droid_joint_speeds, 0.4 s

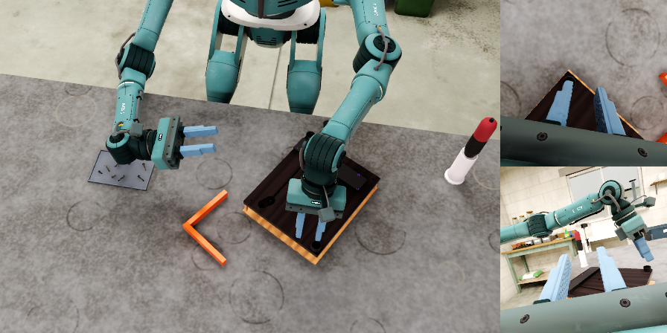R joints 50 16 -28 59 -45 78 -81, 565 -43 949, -8 96 26, 100 9 0, 35. L joints 90 13 -80 35 -105 78 22, 708 192 870, 32 -1 -95, 0 -100 1, 29. Torso joints 257. Base. Camera 1177 144 1830, -53 -9 -84, -17 99 0

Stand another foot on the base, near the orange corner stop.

[0.00, 0.00, 0.00, 0.00, 0.00, 0.00, 0.00, 0.68, 0.00, 0.01, 0.00, 0.00, 0.00, 0.00, 0.00, 0.73, 0.000, 0.000, -0.134, 0.006]
